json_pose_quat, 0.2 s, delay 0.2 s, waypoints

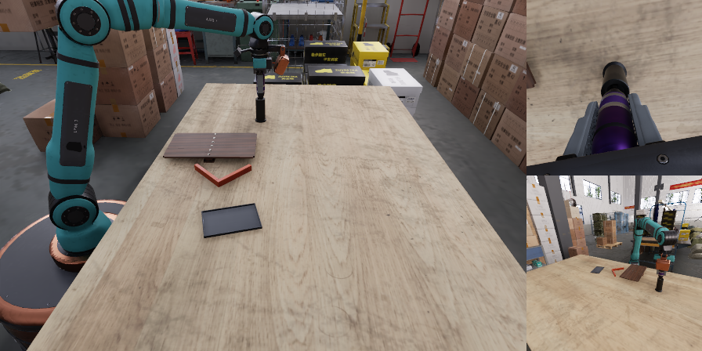R 750 300 140, 0 0 -100, 13 99 0, 33. Base. Camera 601 -898 572, 10 81 -58, 99 -14 -1
{"arm": {"position": [0.750, 0.300, 0.140], "rotation": [0.002, 0.065, 0.998, 0.001], "gripper": 0.033}, "base": [0.000, 0.000, 0.000]}

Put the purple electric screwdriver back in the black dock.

{"arm": {"position": [0.749, 0.300, 0.129], "rotation": [0.004, 0.065, 0.998, 0.008], "gripper": 0.000}, "base": [0.001, -0.001, 0.000]}
